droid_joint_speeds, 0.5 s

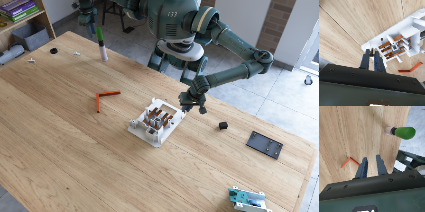R joints 115 76 -92 125 -71 105 127, 329 -310 266, -1 1 -100, -97 -26 1, 24. L joints 67 78 -72 113 -82 80 77, 379 318 109, -3 -28 -96, 70 -70 18, 13. Torso joints 338. Base. Camera 1104 669 1027, -55 -38 -75, -57 82 0

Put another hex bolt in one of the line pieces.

[0.00, 0.00, 0.00, 0.01, -0.01, -0.01, 0.00, 0.78, -0.01, -0.47, -0.17, -0.21, -0.10, 0.02, 0.69, 1.00, 0.003, 0.000, 0.000, 0.000]
